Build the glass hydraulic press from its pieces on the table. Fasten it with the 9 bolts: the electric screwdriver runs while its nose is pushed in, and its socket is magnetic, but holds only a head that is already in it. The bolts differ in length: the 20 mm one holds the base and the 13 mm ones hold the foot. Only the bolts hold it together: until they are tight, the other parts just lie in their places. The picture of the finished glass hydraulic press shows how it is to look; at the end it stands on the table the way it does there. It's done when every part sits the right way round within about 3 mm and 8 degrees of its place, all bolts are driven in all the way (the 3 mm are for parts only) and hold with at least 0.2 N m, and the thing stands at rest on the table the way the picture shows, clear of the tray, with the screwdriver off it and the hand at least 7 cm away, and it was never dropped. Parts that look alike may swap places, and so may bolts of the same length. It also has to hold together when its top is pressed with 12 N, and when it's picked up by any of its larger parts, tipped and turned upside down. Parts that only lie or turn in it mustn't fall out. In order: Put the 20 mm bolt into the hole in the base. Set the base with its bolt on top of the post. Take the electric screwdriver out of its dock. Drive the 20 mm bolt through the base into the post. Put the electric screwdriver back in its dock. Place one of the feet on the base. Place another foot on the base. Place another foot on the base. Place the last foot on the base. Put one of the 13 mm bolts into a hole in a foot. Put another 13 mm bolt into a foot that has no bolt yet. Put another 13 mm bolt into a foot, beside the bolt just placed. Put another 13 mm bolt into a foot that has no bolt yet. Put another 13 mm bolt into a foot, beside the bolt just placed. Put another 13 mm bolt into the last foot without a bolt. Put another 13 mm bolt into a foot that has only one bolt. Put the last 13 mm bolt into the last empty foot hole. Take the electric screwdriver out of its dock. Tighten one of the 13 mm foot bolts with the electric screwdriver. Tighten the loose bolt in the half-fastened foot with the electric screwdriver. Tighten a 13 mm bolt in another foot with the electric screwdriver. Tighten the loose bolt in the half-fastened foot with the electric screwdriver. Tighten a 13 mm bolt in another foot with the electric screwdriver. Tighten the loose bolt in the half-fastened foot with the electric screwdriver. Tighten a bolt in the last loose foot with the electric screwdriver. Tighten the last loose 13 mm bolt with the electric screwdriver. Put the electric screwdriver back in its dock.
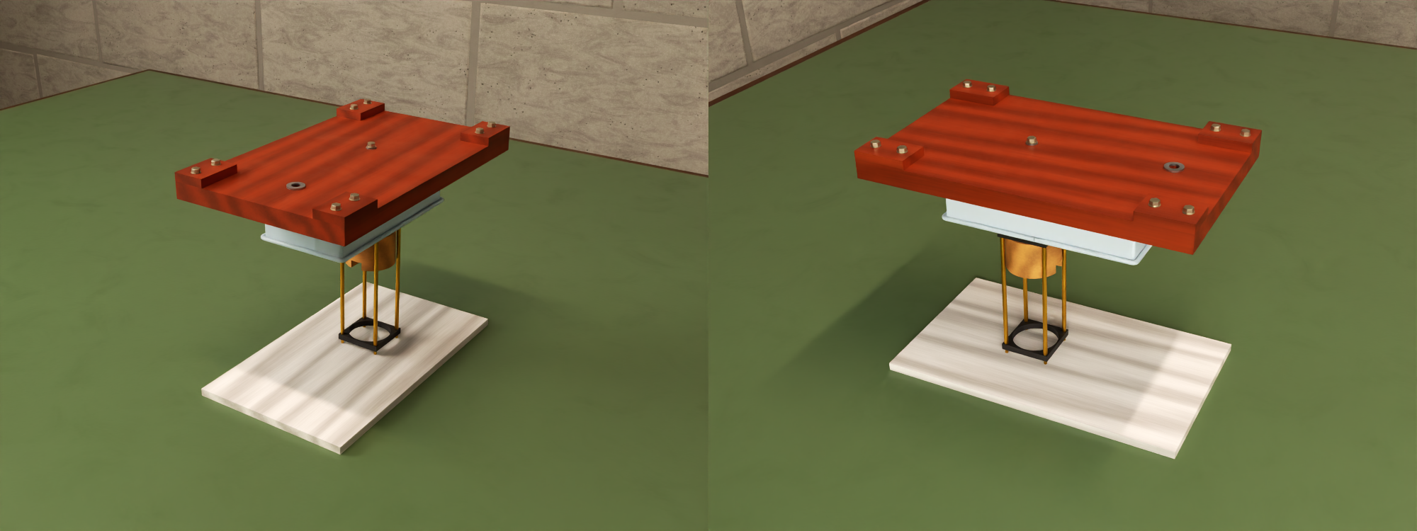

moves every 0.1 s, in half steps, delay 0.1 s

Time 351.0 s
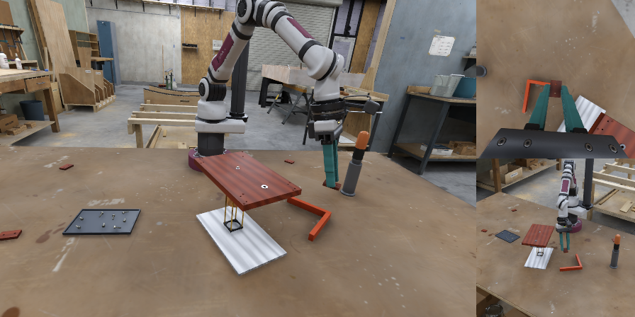C523 R555562372522596486442501418022

R406466453499546502500
R416478457501542502500
R436496467501532502500
R456508480499522502500
R478512490
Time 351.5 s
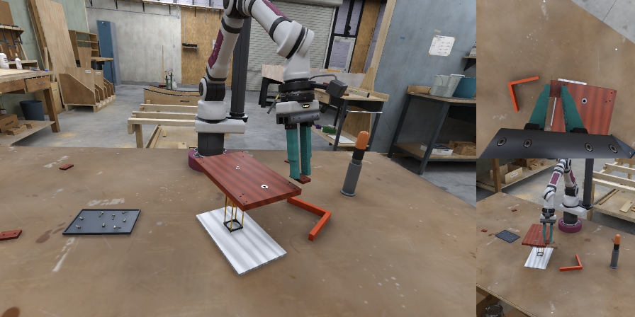C523 R533555361515597479417501444022

R492510494
hold
R499502498500502500500
hold
hold
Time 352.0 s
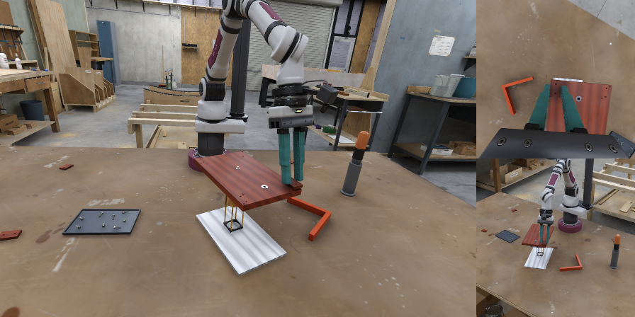C523 R530557359513596477414500449022

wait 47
R500500500495500497500
R500502500489500493500
R500502500482500489500
R500502500477498486500
R501500502479498487500
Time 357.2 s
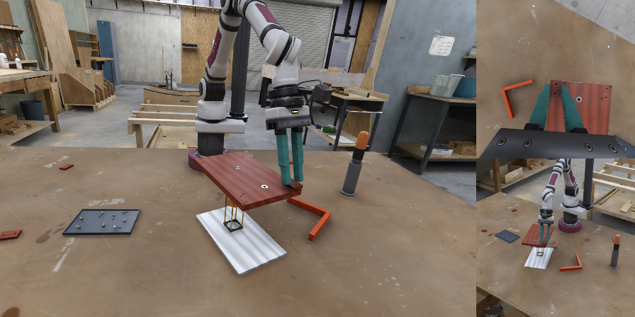C523 R530557359518594470414500449022

R501502502484500490500
hold
R500502500
hold
hold
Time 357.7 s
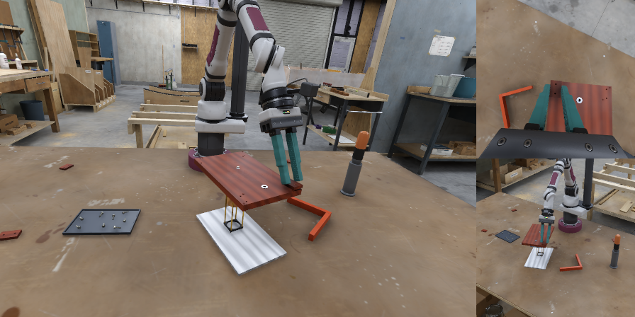C523 R530557359524588460414500449022

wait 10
R500504500
R500506500
hold
R498506501
R498508501
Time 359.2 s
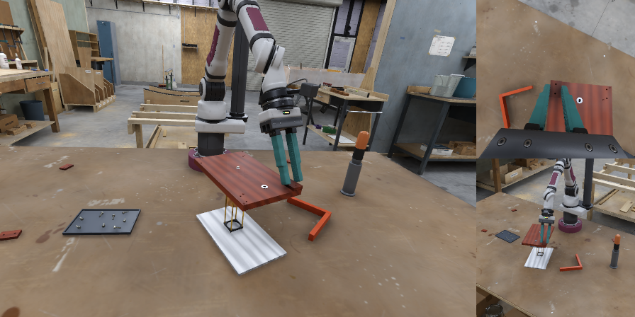C523 R531557359524588460414500449022

hold
hold
hold
R500508500
hold
hold
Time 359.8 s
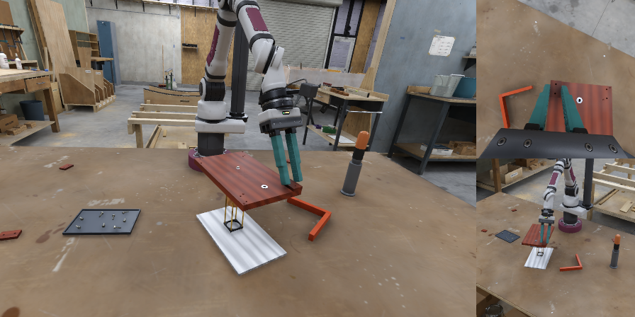C523 R530558359524588459414500449022

hold
hold
R500510500
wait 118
R500508500
R500506500
R500504500502500499515
hold
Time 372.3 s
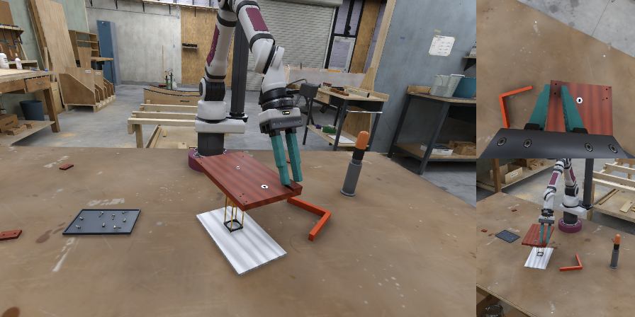C523 R530558359525588459414500449022

hold
hold
hold
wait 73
R500498500
R498494501
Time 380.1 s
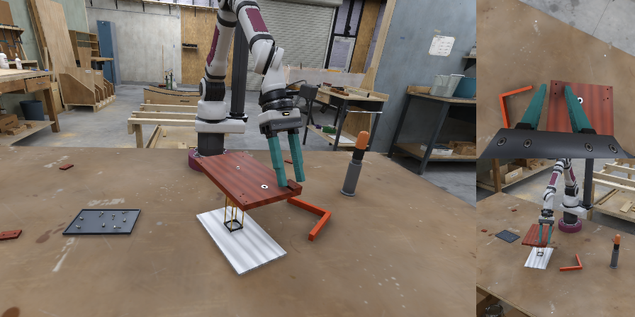C523 R530558359525588460414501449037

R504484507501498502500
R513474515503496503500
R530468531508490506500
R550466547516484510516
R563474562519478513500
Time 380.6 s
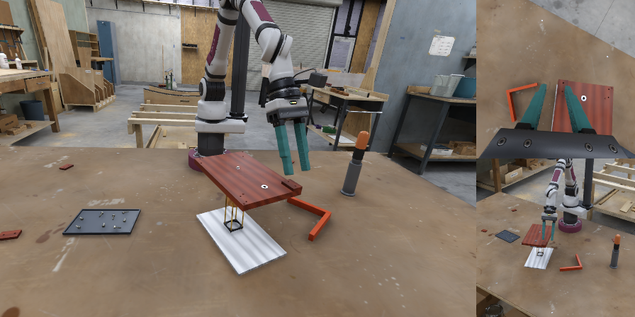C523 R535552364524591465417500444037

R571486575521474514500
R574498584519472515500
R573508589519470515500
R569514590520470517500
R567518588518470518500
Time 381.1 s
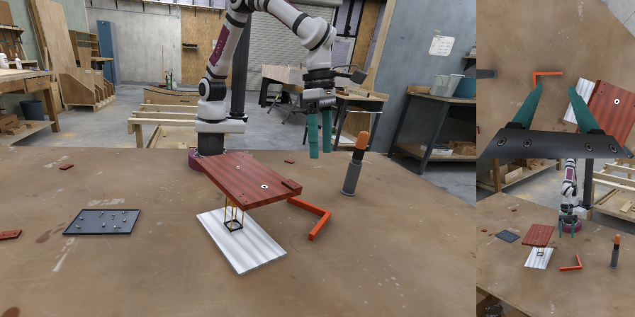C523 R552550384516598485432499426053

R563522590515468516500
R560522593513468515500
R556524596513468515500
R550526596511466515500
R546528597509464516500
